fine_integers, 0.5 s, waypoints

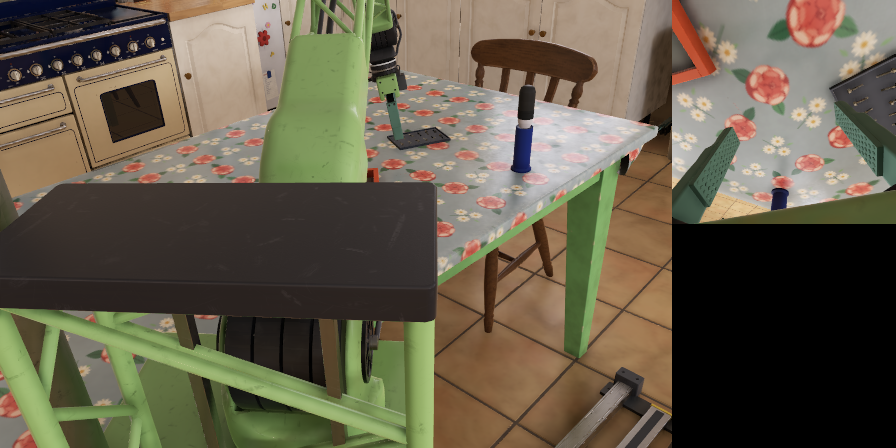R 1015 -46 84, -10 -19 -98, 99 10 -12, 104. Base. Camera -398 -136 633, 85 16 -50, 14 -99 -7
101463,-4552,8440,20503,22875,-3204,10352,0,0,0

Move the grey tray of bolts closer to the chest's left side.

114656,-9352,4890,16789,26511,-27,10353,1,2,0
